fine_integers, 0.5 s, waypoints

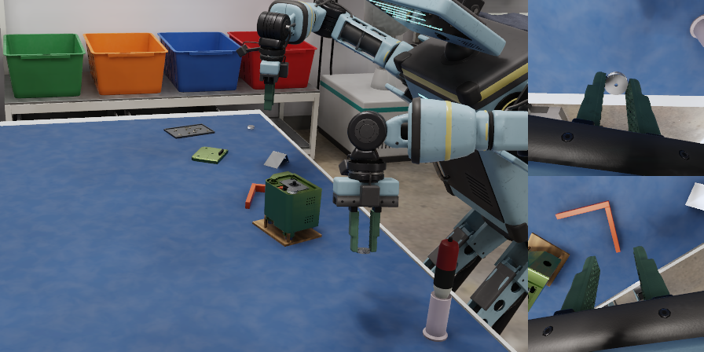R 498 -301 254, 1 -1 -100, -42 -91 1, 39. L 562 437 205, 5 25 -97, -97 25 1, 23. Base. Camera 1134 1502 807, -31 -88 -37, -95 31 5
49826,-30087,25430,30601,-6779,114,3855,56166,43733,20511,-17968,23157,2486,2330,0,0,0

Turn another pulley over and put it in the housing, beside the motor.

49816,-30149,25384,30612,-6780,116,3855,56167,43702,20529,-17963,23155,2501,0,0,-2828,0
